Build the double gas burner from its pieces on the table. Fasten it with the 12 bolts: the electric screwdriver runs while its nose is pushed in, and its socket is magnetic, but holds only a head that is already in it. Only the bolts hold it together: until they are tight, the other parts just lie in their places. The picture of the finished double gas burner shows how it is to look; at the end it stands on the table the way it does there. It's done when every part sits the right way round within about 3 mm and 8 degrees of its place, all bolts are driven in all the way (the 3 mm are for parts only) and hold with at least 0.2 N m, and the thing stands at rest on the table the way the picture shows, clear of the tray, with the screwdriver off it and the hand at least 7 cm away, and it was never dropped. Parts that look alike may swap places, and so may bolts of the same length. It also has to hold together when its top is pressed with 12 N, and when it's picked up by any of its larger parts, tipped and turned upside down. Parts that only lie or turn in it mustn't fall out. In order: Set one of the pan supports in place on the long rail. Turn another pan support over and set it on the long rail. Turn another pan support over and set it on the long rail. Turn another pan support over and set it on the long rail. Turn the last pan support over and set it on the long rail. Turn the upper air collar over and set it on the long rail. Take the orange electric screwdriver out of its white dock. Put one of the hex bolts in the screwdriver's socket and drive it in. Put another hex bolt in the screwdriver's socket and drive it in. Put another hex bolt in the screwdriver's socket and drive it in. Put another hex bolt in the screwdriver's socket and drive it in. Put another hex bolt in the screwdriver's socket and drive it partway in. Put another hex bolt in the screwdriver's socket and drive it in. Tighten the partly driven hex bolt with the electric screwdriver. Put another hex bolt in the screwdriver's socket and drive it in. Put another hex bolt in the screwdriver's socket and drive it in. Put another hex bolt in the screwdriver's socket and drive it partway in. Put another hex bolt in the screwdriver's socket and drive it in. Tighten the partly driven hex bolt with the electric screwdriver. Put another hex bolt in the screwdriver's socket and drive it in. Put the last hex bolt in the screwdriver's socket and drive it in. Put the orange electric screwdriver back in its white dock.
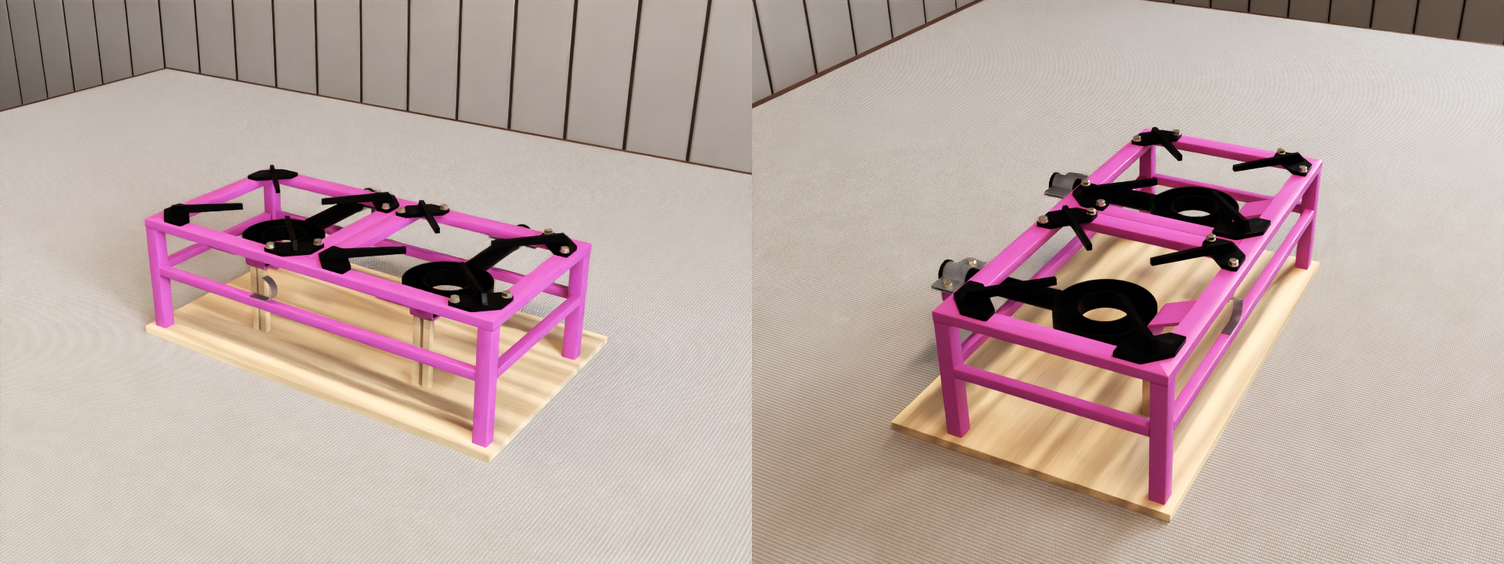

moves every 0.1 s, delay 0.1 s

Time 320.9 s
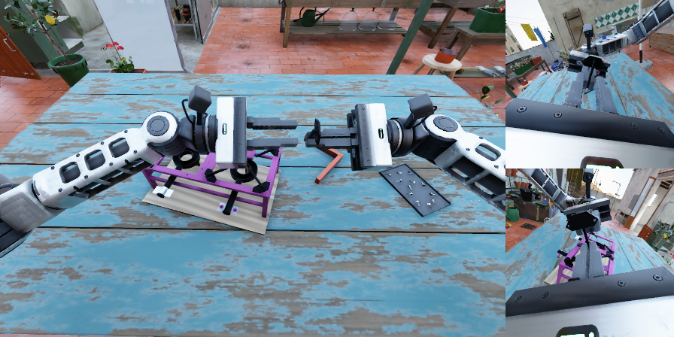C550 R523559318400504501499450586002e616560256 L518553315600500500501550413020e402567278 E500550

L503500499501498509500
L505500499502498512500
L506500499502498513500
L507500500501499510500
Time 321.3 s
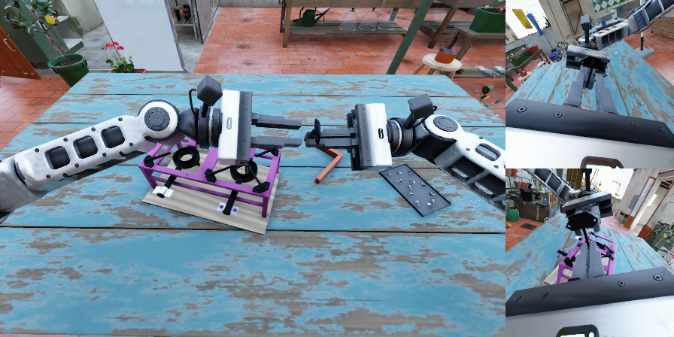C550 R523559318400504501499450586002e616560256 L520553315599514503495552415020e400557283 E500550

L508501500500499506500
L508502500
L506501500
hold
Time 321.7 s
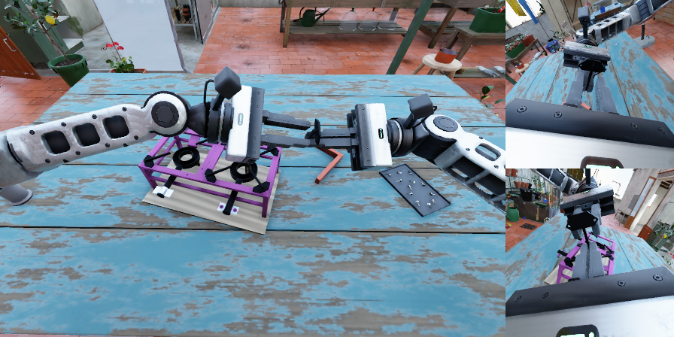C550 R523559318400504501499450586002e616560256 L523554315598521504492551415020e401548288 E500550

L500500500500500500480
hold
hold
hold
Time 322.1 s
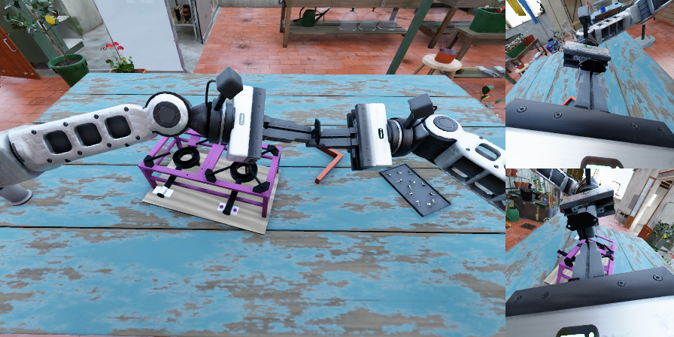C550 R524559318400504501499450586000e616560256 L523554315598521504493551415000e402548288 E500550

hold
hold
hold
hold
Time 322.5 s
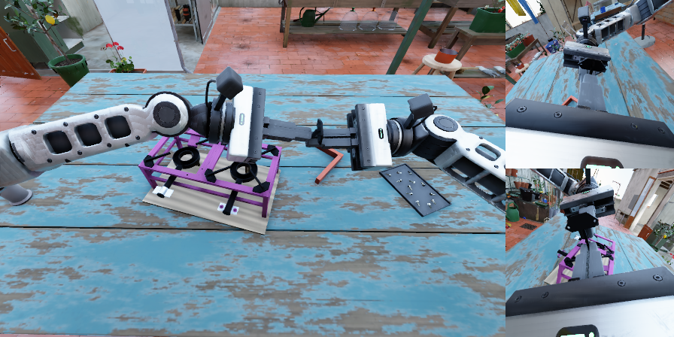C550 R523559318400504501499450586002e616560256 L523554315598521504493551415000e402548288 E500550

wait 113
L500500500500500500520
hold
hold
hold
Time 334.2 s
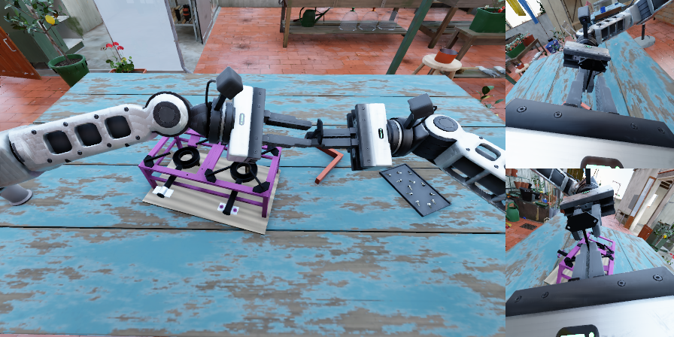C550 R523559318400504501499450586002e616560256 L523554315598521504493551415020e402548288 E500550

L500500500500500499500
L501500500500500498500
L502500500500501495500
L504500500500502492500
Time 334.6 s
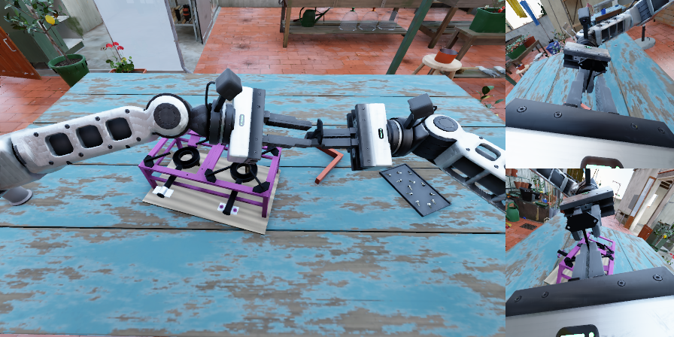C550 R523559318400504501499450586002e616560256 L523553315598519504494552415020e402549288 E500550

L505501500499502490500
L505500501499501490500
L504500500499501491500
L503500500500501493500
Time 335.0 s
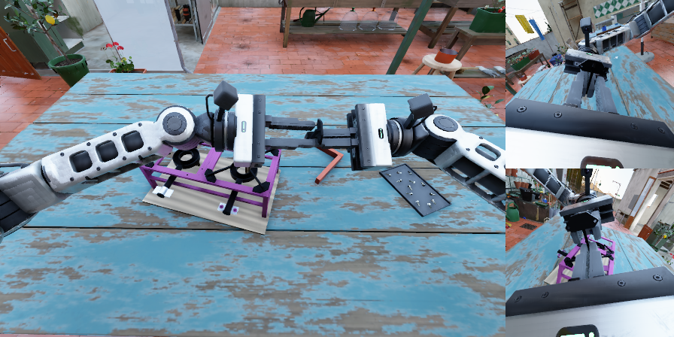C550 R523559318400504501499450586002e616560256 L525554315600505502499551414020e405561284 E500550

L502500500500501495500
hold
L500500500500500499480
hold
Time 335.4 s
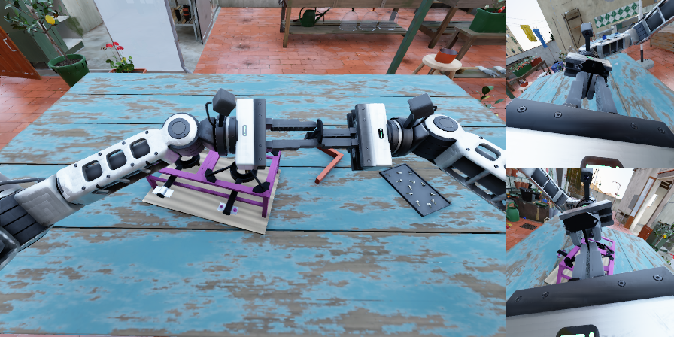C550 R523559318400504501499450586002e616560256 L526554315600499500501551414020e408567281 E500550

hold
hold
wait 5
Le512521489
hold
